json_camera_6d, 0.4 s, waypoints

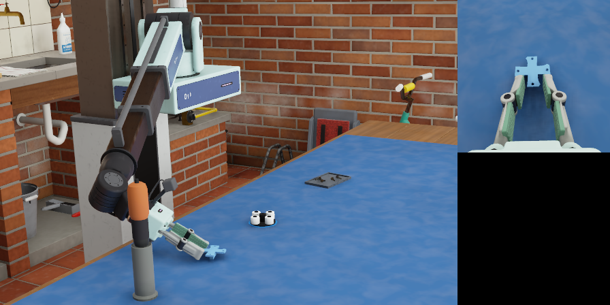R -65 203 1621, 85 53 -5, -21 25 -94, 28. Base. Camera 1379, -4 -97 -25
{"arm": {"position": [-0.065, 0.203, 1.621], "rotation": [0.485, -0.811, -0.327, -0.212, 0.253, -0.944], "gripper": 0.028}, "base": [0.000, 0.000, 0.000]}

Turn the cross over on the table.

{"arm": {"position": [-0.065, 0.198, 1.619], "rotation": [0.523, -0.785, -0.334, -0.216, 0.257, -0.942], "gripper": 0.010}, "base": [0.000, 0.000, 0.000]}
